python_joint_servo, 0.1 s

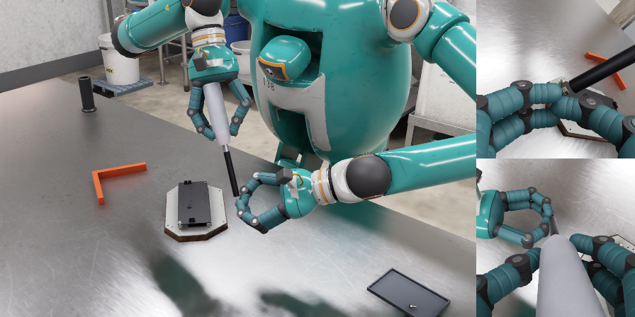R joints 87 27 -47 104 69 -91 143, 453 91 243, 20 38 -90, 55 -80 -22, 18, tips 0 -17 143, 12 20 145, -12 16 145. L joints 33 69 -39 112 -63 21 -115, 477 147 118, 43 -82 -38, -64 -57 51, 0, tips 0 5 129, 12 -4 131, -12 -4 131. Torso joints 457. Base. Camera 1029 642 608, -66 -59 -47, -66 75 -1
right.servo_j([1.513, 0.475, -0.827, 1.807, 1.208, -1.593, 2.497])
right.gripper.move(0.018)
right.move_thumb(0.000, -0.017, 0.143)
right.move_index(0.012, 0.020, 0.145)
right.move_middle(-0.012, 0.016, 0.145)
left.servo_j([0.578, 1.197, -0.675, 1.949, -1.103, 0.369, -2.009])
left.gripper.move(0.000)
left.move_thumb(0.000, 0.005, 0.129)
left.move_index(0.012, -0.004, 0.131)
left.move_middle(-0.012, -0.004, 0.131)
torso.move(0.457)
base.move(0.000, 0.000, 0.000)

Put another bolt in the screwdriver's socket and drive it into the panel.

right.servo_j([1.514, 0.475, -0.827, 1.808, 1.210, -1.594, 2.498])
right.gripper.move(0.004)
right.move_thumb(0.000, 0.009, 0.129)
right.move_index(0.012, -0.007, 0.133)
right.move_middle(-0.012, -0.003, 0.137)
left.servo_j([0.586, 1.204, -0.680, 1.957, -1.108, 0.363, -1.995])
left.move_thumb(0.000, 0.003, 0.129)
left.move_index(0.012, -0.003, 0.130)
left.move_middle(-0.012, -0.003, 0.130)
